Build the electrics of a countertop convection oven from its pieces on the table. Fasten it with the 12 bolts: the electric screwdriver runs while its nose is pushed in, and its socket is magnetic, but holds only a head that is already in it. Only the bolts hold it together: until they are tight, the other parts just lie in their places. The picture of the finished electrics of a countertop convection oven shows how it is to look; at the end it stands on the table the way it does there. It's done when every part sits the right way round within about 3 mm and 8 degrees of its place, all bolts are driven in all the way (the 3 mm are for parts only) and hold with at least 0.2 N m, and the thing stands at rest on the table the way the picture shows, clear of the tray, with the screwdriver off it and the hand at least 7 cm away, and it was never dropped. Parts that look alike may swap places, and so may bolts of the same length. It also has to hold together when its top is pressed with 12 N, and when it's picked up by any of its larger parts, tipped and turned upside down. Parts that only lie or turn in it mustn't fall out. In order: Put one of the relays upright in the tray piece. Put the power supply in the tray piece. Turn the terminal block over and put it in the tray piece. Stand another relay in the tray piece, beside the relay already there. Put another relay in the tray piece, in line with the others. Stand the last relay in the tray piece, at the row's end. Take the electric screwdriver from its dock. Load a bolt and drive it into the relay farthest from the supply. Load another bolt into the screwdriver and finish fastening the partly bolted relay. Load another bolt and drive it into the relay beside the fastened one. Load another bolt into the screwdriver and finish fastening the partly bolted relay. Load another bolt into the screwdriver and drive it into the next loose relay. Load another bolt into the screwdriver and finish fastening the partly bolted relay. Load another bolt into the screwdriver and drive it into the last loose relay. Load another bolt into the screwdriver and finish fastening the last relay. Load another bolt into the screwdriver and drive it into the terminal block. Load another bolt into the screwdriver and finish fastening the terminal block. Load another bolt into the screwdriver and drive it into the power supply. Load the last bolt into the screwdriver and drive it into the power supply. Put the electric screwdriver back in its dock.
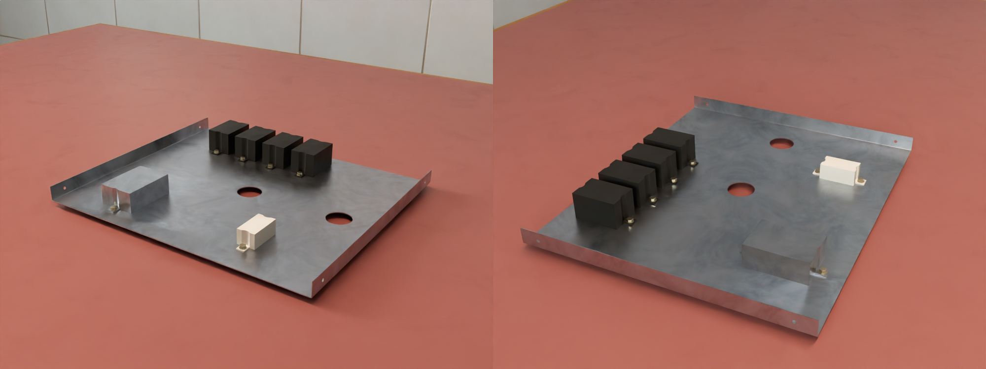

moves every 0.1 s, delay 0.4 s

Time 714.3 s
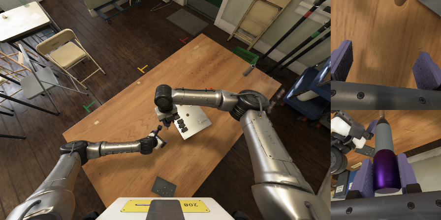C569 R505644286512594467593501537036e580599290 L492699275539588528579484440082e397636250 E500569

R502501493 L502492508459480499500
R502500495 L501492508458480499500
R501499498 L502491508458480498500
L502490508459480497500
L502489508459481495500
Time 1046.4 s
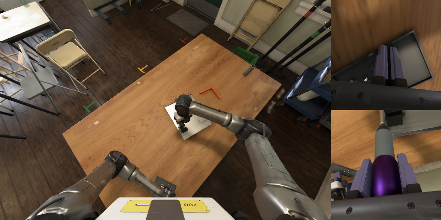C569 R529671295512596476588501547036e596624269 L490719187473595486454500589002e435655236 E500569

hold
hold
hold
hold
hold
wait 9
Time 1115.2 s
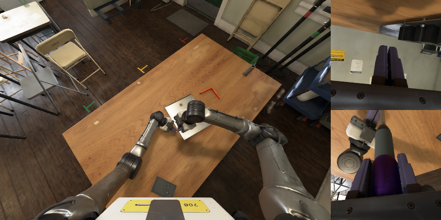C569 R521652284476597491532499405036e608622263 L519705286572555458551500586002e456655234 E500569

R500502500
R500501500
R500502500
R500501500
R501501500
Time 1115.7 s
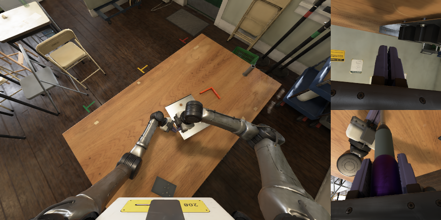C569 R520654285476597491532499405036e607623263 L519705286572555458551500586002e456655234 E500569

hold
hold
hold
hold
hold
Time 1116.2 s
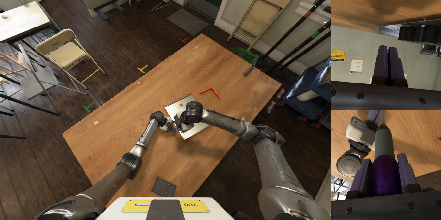C569 R520655285476597491532499405036e607624262 L519705286572555458551500586002e456655234 E500569

hold
hold
hold
hold
L500499501
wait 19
R501499500
R501499500500499500500
R500499500500495500500
R499499500500489500500
R499499500500480500500
R500499500500473500500
R501499499500467500500
R501499498500464500500e494488515
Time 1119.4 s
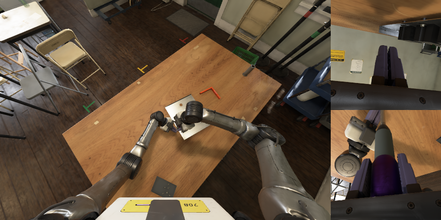C569 R520655284477597489539499408036e607623263 L519705286572555458551500586002e456655234 E500569

R502499499500462500500
R502499499500462500500
R503499499500462500500
R502500499500462500500
R503500500500463500500
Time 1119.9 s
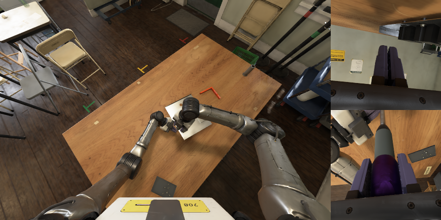C569 R520655284486597478584500445036e604618270 L519705286572555458551500586002e456655234 E500569

R503499500500463500500
R503499500500464500500
R502500500500468500500
R501500501500476500500
R500500501500484500500
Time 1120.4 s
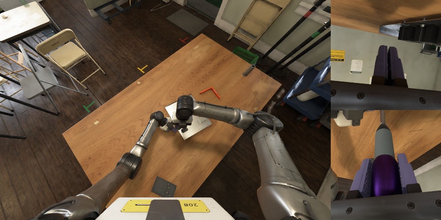C569 R522655284504596474599501517036e600613275 L519705286572555458551500586002e456655234 E500569

R499500501500492500500e497495504
R499500500500497500500
hold
hold
hold
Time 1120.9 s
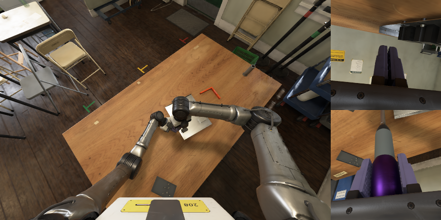C569 R522655284512596477588501547036e597610279 L519705286572555458551500586002e456655234 E500569

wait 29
R500500501
hold
hold
R500499501
hold
hold
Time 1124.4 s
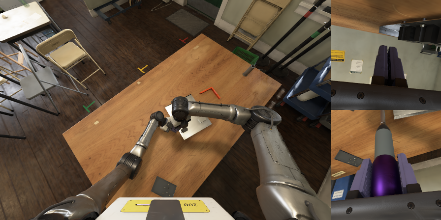C569 R522655284512596476588501547036e597610279 L519705286572555458551500586002e456655234 E500569

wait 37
R500500501
R500500500500502500500
R500500499500506500500
R499500499500514500500
R499500499500522500500
R498500500500530500500
R498500500500535500500
R498500500500537500500
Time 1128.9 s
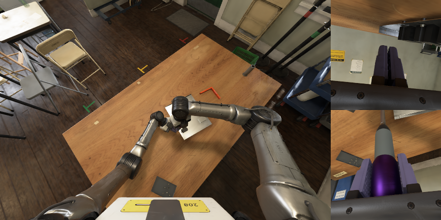C569 R522655284511596476591500542036e597611278 L519705286572555458551500586002e456655234 E500569

R498500500500537501500
R498500501500538500500
R498500501500538500500
R498500501501538500500e510507488
R499499501501538500500
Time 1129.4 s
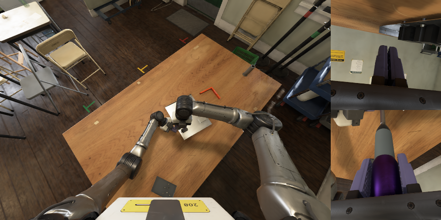C569 R521655284497596474599500485036e601616273 L519705286572555458551500586002e456655234 E500569

R499499503500536501500
R499499503500535501500
R498499502500530500500
R499500502500522500500
R499500501500513500500
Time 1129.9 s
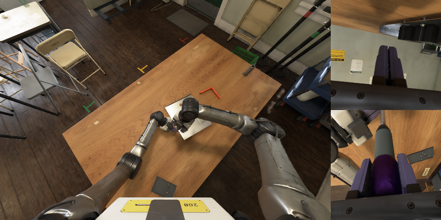C569 R520656284482597482567499426036e606620266 L519705286572555458551500586001e456655234 E500569

R500500501501506500500
R500500500
hold
hold
hold
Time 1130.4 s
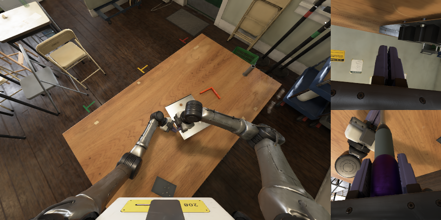C569 R520656285476597490532498405036e607624263 L519705286572555458551500586000e456655234 E500569

R500500501
hold
hold
hold
hold
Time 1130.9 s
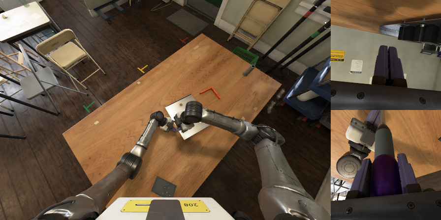C569 R520656285477597491532499405036e607624263 L519705286572555458551500586001e456655234 E500569

hold
hold
hold
hold
hold
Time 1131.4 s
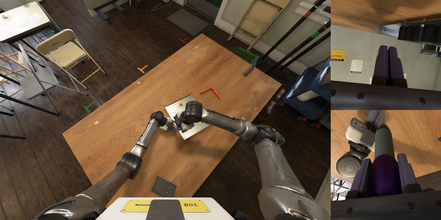C569 R520656285477597490532498405036e607624263 L519705286572555458551500586001e456655234 E500569

hold
hold
hold
hold
hold
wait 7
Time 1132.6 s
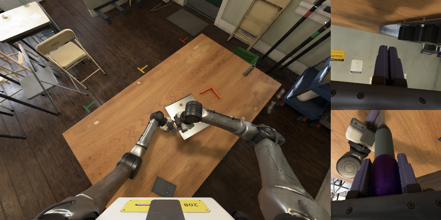C569 R520656285477597490532498405036e607624263 L519705286572555458551500586001e456655234 E500569

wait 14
L500499500500500500515
L500500500
hold
hold
hold
hold
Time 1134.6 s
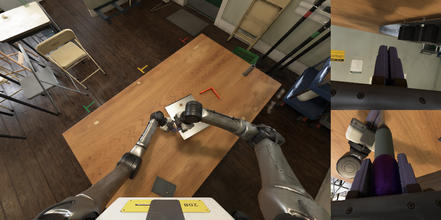C569 R520656285477597490532498405036e607624263 L519705286572555458551500586001e456655234 E500569

R500499500 L500500500
R501499499 L498500501
R502498498 L495501502
R504496496 L489501504
R506494495 L484500504500499501492
R508495494500498500500 L482500497501498504500
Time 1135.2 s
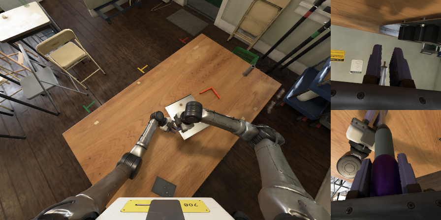C569 R520656285476597491532499405036e607624262 L519705286572555458551500586016e456655234 E500569

R510496495501494499500 L483501485502497507500
R512497496502489498500 L487502470503495510500
R513498500502484498500 L490503458503494513500
R513499505502479497500 L492503451503493515500
R512501510503475497500 L493503450504492515500
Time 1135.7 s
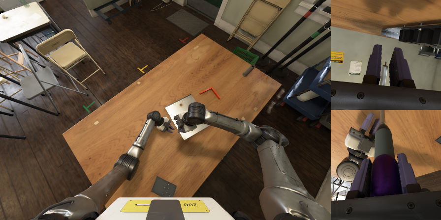C569 R523654282477597491535500406036e610622261 L512705285570559460548501587016e451657229 E500569

R510503513503471497500e501486511 L493503450504492515500
R509505514503470497500 L492503450504493516500
R509505514502469497500 L493503450504493516500
R510505514501469497500 L494503450504493515500
R510504514500469497500 L494502449504493515500e494489451
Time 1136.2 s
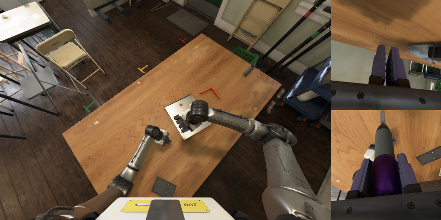C569 R529655285485598488569502428036e613617264 L507707261556578474535506593006e445660201 E500569

R510504514499469497500 L493501450504493516500
R510504513498469498500 L491500449504492516500
R510504513497469499500 L490500448504492515500
R510504513497470499500 L489500447504493515500e496477454
R509505513496470500500 L487500448504493516500
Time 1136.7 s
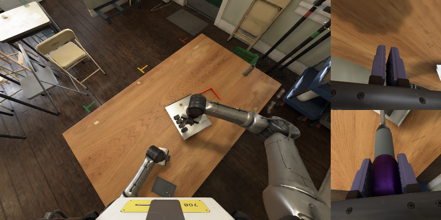C569 R534658293497599484597499475036e611612269 L503708234535593486521507598006e442656174 E500569

R508506511496473500500 L489501452504493516500
R508508509496477500500 L493503454504493515500e504475466
R506508507497483500500 L496506462503494512500
R503506506497488500500 L496508472502496509500
R501504504499492500500 L497509483501498505500
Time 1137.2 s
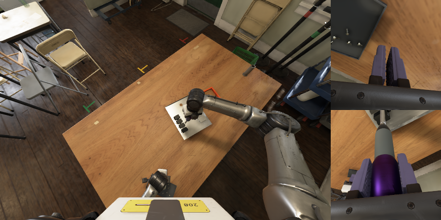C569 R539661299507597479596499528036e609608273 L498708208509600496506503600006e441643150 E500569

R501502502 L499508492501499503500
R501501500500499500500 L499506498
hold
hold
L500500500
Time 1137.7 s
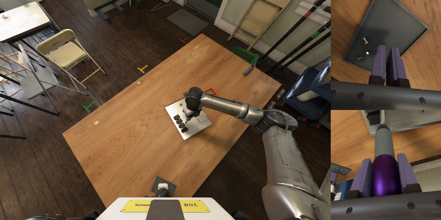C569 R541665302511597477588501547036e607608274 L496711194495600500499500600006e443637142 E500569

hold
hold
hold
hold
hold
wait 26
